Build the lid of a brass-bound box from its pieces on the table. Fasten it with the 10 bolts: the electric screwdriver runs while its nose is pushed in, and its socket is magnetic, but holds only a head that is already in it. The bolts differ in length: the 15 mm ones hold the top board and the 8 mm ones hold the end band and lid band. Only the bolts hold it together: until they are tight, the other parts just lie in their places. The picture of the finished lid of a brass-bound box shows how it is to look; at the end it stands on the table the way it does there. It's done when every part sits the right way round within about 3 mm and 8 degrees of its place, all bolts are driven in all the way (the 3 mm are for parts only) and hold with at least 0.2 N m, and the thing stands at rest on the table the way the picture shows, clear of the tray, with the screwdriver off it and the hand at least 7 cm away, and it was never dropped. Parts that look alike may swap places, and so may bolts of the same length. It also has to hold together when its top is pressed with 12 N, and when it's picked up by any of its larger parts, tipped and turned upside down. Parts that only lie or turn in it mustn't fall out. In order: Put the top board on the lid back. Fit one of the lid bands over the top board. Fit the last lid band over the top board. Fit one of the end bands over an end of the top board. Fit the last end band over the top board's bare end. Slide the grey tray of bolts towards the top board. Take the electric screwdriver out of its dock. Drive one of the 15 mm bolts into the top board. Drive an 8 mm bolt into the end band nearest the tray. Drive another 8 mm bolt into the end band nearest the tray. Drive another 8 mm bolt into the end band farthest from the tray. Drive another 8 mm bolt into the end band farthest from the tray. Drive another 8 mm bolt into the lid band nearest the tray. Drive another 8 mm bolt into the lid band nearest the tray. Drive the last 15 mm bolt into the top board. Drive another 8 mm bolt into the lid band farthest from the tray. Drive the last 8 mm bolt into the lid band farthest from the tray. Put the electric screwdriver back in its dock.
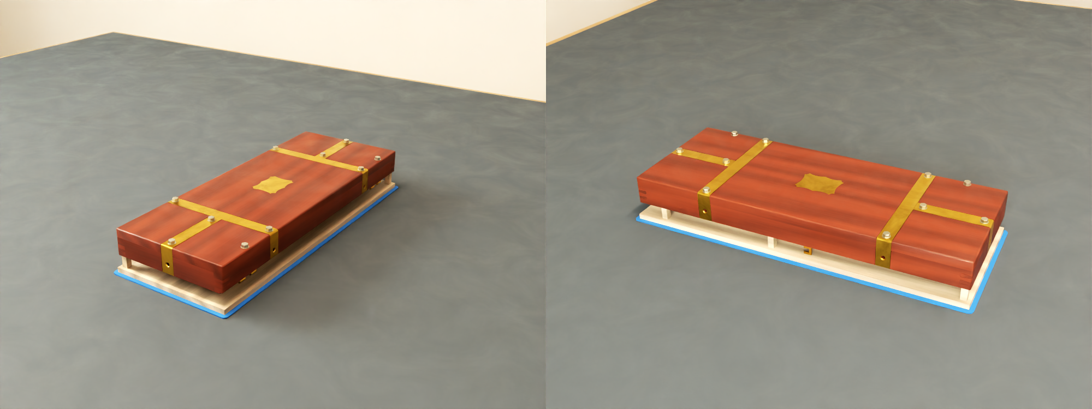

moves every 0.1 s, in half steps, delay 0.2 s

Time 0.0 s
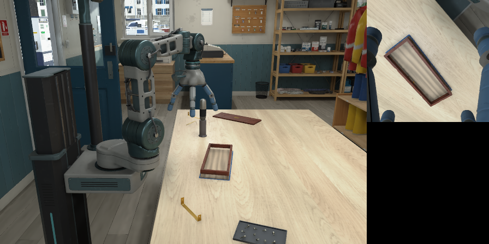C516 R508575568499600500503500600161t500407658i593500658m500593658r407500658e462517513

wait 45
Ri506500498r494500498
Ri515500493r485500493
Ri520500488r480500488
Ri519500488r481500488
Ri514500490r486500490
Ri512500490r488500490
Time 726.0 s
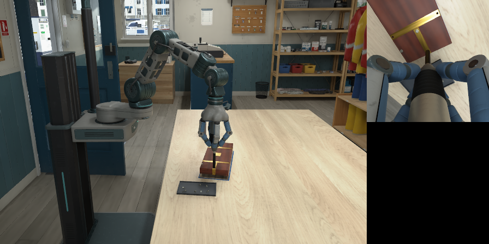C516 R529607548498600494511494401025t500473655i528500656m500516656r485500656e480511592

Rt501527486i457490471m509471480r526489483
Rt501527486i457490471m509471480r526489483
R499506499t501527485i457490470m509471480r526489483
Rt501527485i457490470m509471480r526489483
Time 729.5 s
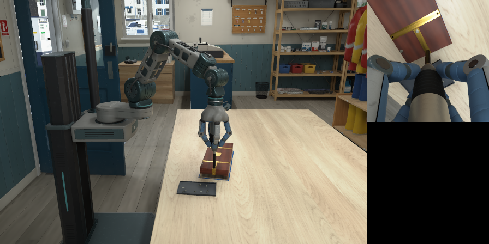C516 R529607548498600494512495401025t500473655i528500656m500516656r485500656e479511592

R499490499t501527485i457490470m509471480r526489483
R499488499t501527485i457490470m509471480r526489483
Rt501527485i457490470m509471480r526489483
Rt501527485i457490470m509471480r526489483
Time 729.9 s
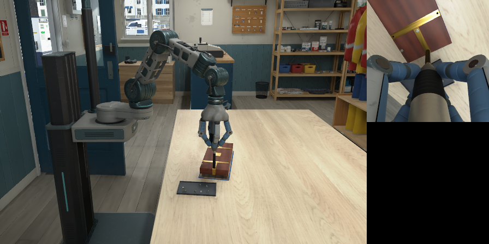C516 R529606548498600494511495401025t500473655i528500656m500516656r484500656e479511592

R501498501t501527485i457490470m509471480r526489483
Rt501527485i457490470m509471480r526489483
Rt501527485i457490470m509471480r526489482
Rt501527485i457490470m509471480r526489482
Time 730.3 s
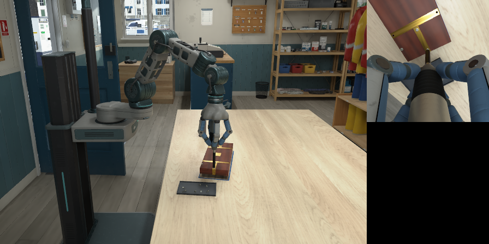C516 R529606548497600494511494401025t500473655i528500656m500516656r484500656e479510592

Rt501527485i457490470m509471480r526489483
Rt501527485i457490470m508471480r526489483
Rt501527485i457490470m508471480r526489482
Rt501527485i457490470m508471480r527489482
Rt501527485i457490470m508471480r527489482
Rt501527485i457490470m508471480r526489482
Rt501527485i457490470m508471480r526489482
Rt501527485i457490470m508471480r526489482
Rt501527485i457490470m508471480r527489482
Rt501527485i457490470m508471480r527489482
Rt501527485i457490470m508471480r527489482
Rt501527485i457490470m508471480r527489482
Rt501527485i457490470m508471480r527489482
Rt501527485i457490470m508471480r527489482
Rt501527485i457490470m508471480r527489482
Rt501527485i457490470m508471480r527489482
Rt501527485i457490470m508471480r527489482
Rt501527485i457490470m508471480r527489482
Rt501527485i457490470m508471480r527489482
Rt501527485i457490470m508471480r527489482
Rt501527485i457490470m508471480r527489482
R500490500t501527485i457490470m508471480r527489482
R500480500t501527485i457490470m508471480r527489482
R490474495500502500500t501527485i457490470m508471480r527489482
R474476486500504500500t501527485i457490470m508471480r527489482
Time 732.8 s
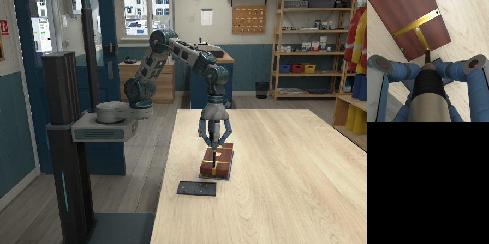C516 R529605548497600494511494401025t500473655i528500656m500516656r484500656e479510593

R451484474500506500500t501527485i457490470m508471480r527489482
R432496462500510500500t501527485i457490470m508471480r527489482
R421504456500512500500t501527485i457490470m508471480r527489482
R418504456500512500500t501527485i457490470m508471480r527489482
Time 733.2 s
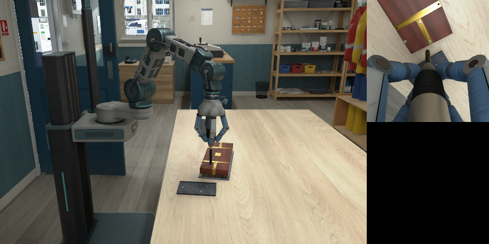C516 R522601544497600494508494401025t500473655i528500656m500516656r484500656e473507592

R419504457500512500500t501527485i457490470m508471480r527489482e469492488
R420504455500512500500t501527485i457490470m508471480r527489482
R428510458500510500500t501527485i457490470m508471480r527489482
R441518462500508500500t501528485i457490470m508471480r527489482
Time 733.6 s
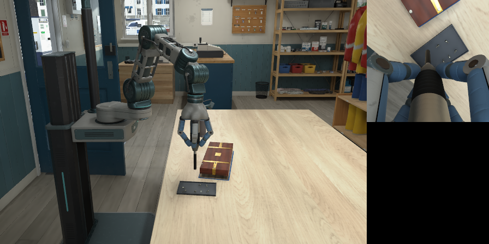C516 R505603534497600494499494400025t500473655i528500656m500516656r484500656e466505588

R461526476501506501500t501528485i457490470m508471480r527489482
R485530492t501527485i457490470m508471480r527489482
R497524500t501527485i457490470m508471480r527489482
Rt501527485i457490470m508471480r527489482
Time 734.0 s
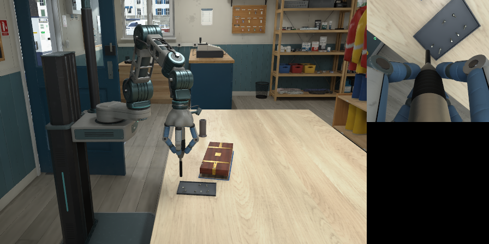C516 R494608528497600495494495400025t500473655i528500656m500517656r484500656e464506583

Rt501528485i457490470m508471480r527489482
Rt501528485i457490470m508471480r527489482
Rt501527485i457490470m508471480r527489482
Rt501527485i457490470m508471480r527489482
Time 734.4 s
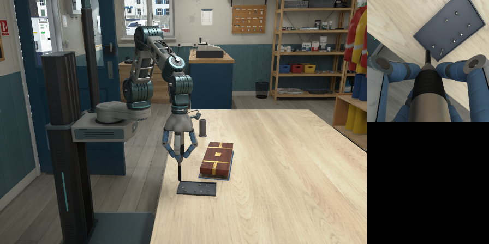C516 R494610528496600495494495400025t500473655i528500656m500517656r484500656e464507583

R500498500499500499500t501528485i457490470m508471480r527489482
Rt501528485i457490470m508471480r527489482
Rt501528485i457490470m508471480r527489482
Rt501528485i457490470m508471480r527489482
Rt501528485i457490470m508471480r527489482
Rt501528485i457490471m508471480r527489483
Rt501528485i457490471m508471480r527489483
Rt501528485i457490470m508471480r527489482
Rt501528485i457490470m508471480r527489482
Rt501528485i457490470m508471480r527489482
Rt501528485i457490470m508471480r527489482
Rt501528485i457490470m508471480r527489482
Rt501528485i457490470m508471480r527489482
Rt501528485i457490470m508471480r527489482
Rt501528485i457490470m508471480r527489482
Rt501528485i457490470m508471480r527489482
Rt501528485i457490470m508471480r527489482
Rt501528485i457490470m508471480r527489482
Rt501528485i457490470m508471480r527489482
Rt501528485i457490470m508471480r527489482
Rt501528485i457490470m508471480r527489482
Rt501528485i457490470m508471480r527489482
Rt501528485i457490470m508471480r527489482
Rt501528485i457490470m508471480r527489482
Rt501528485i457490471m508471480r527489482
Rt501528485i457490471m508471480r527489482
R500498500t501528485i457490470m508471480r527489482
R504508496t501528485i457490470m508471480r527489482
R512522489t501528485i457490471m508471480r527489482
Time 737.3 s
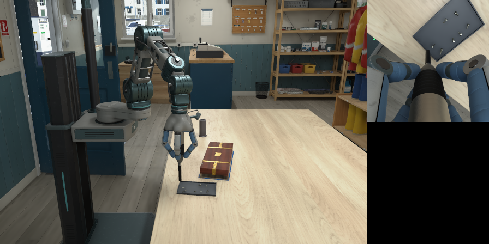C516 R494610528497600494494494400025t500473655i528500656m500517656r484500656e464507583

R513526488t501528485i457490471m508471480r527489482
R512522492t501528485i457490471m508471480r527489482
R509514497t501528485i457490471m508471480r527489482
R507510502t501528485i457490471m508471480r527489482
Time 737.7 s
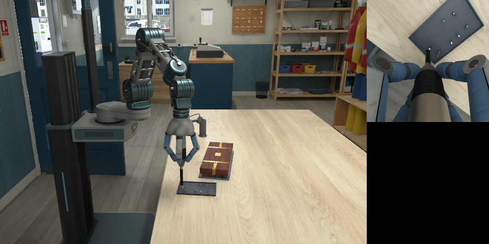C516 R496615526497600495494494400025t500473655i528500656m500517656r484500656e467509579

R510504505t501528485i457490471m508471480r527489482
R515500508501500499500t501528485i457490471m508471480r527489482
R519500509t501528485i457490471m508471480r527489482
R518502511t501528485i457490471m508471480r527489482
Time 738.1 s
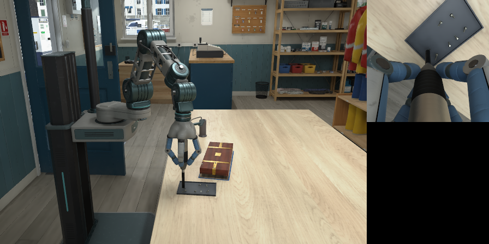C516 R498616526497600494493494400025t500473655i528500656m500517656r484500656e468510579

R518502511t501528485i457490471m508471480r527489482
R518502511t501528485i457490471m508471480r527489482
R518502508t501528485i457490471m508471480r527489482
R518502511t501528485i457490471m508471480r527489482
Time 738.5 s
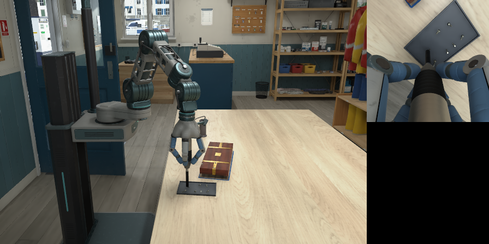C516 R502616528497600495493495400025t500473655i528500656m500517656r484500656e470511580

R518502511t501528485i457490471m508471480r527489482
R518504511t501528485i457490471m508471480r527489482
R519502509t501528485i457490471m508471480r527489482
R519502509t501528485i457490471m508471480r527489482
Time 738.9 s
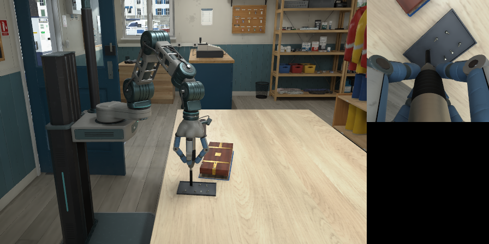C516 R506617530497600495493495400025t500473655i528500656m500517656r484500656e472511581

R519502509t501528485i457490471m508471480r527489482
R518502511t501528485i457490471m508471480r527489482
R518502511t501528485i457490471m508471480r527489482
R518502511t501528485i457490471m508471480r527489482
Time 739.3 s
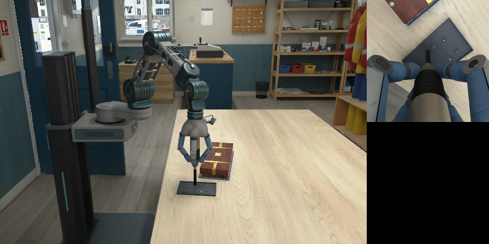C516 R510617532497600495493495400025t500473655i528500656m500517656r484500656e474512582

R520502506500496500500t501528485i457490471m508471480r527489482
R520502504500490500500t501528485i457490471m508471480r527489482
R521502499500484500500t501528485i457490471m508471480r527489482
R520502498500480500500t501528485i457490471m508471480r527489482
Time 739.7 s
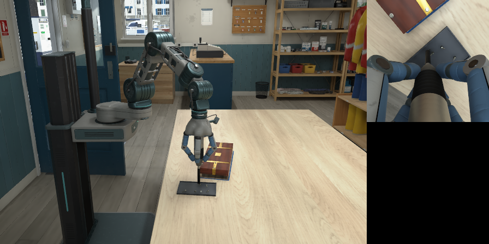C516 R514617534497600495495494400025t500473655i528500656m500517656r484500656e476513583

R520502495501478499500t501528485i457490471m508471480r527489482
R520502495500476497500t501528485i457490471m508471480r527489482
R523500495499476499500t501528485i457490471m508471480r527489482
R523500495500476500500t501528485i457490471m508471480r527489482
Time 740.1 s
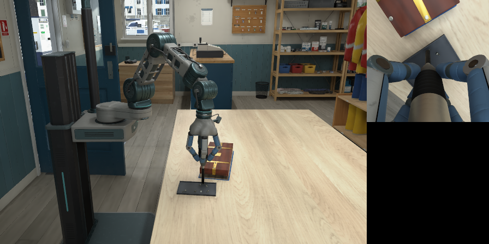C516 R518617533498600495510495401025t500473655i528500656m500517656r484500656e478514582

R523502495500476500500t501528485i457490471m508471480r527489482
R521502494499478499500t501528485i457490471m508471480r527489482
R523502495499478499500t501528485i457490471m508471480r527489482
R520502495500478500500t501528485i457490471m508471480r527489482
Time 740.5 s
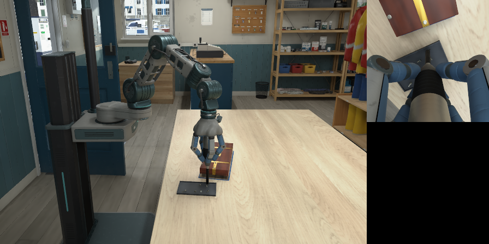C516 R523616533499600494527495404025t500473655i528500656m500517656r484500656e480516581

R518502499501484499500t501528485i457490471m508471480r527489482
R514502503501492499500t501528485i457490471m508471480r527489482
R507502507499496499500t501528485i457490471m508471480r527489482
R501502510t501528485i457490471m508471480r527489482
